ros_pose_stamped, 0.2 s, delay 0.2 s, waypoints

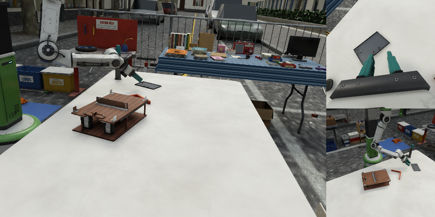R 722 176 831, 60 49 -63, 57 -81 -9, 38. Base. Camera 1059 -1394 1266, -10 93 -36, 99 13 7
pose: {position: {x: 0.7223, y: 0.1761, z: 0.8309}, orientation: {x: -0.866, y: -0.253, z: -0.396, w: 0.169}}
gripper: {position: 0.0376}
base: {forward: 0.0000, left: 0.0000, turn_left: 0.000}

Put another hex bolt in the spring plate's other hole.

pose: {position: {x: 0.7212, y: 0.2237, z: 0.8226}, orientation: {x: -0.837, y: -0.287, z: -0.428, w: 0.184}}
base: {forward: 0.0000, left: 0.0003, turn_left: 0.000}
